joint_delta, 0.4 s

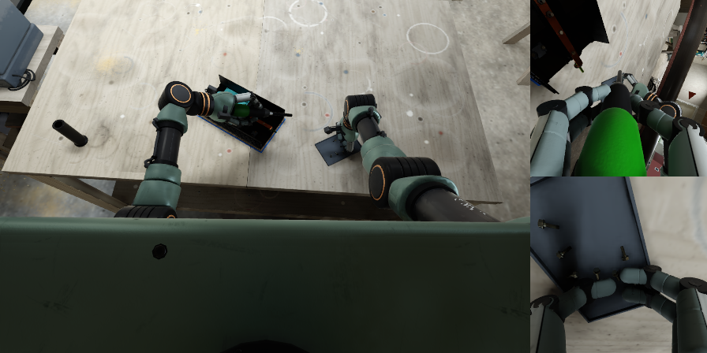R joints 33 2 34 -5 -61 -9, 570 -279 3, 9 -11 -99, 98 18 7, 4, tips 0 -11 129, 12 9 130, -12 11 130. L joints 15 -2 76 52 -74 110, 566 36 188, 28 -78 -56, 30 -48 82, 20, tips 0 19 144, 12 -17 146, -12 -19 146. Torso joints 855. Base. Camera 110 1 830, 36 0 -93, 1 -100 0

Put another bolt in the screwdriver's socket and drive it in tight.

R506500483499510501496t500504501i500496501m500495500 L501500500499499501485t500471486i500523489m500527488 B500500500
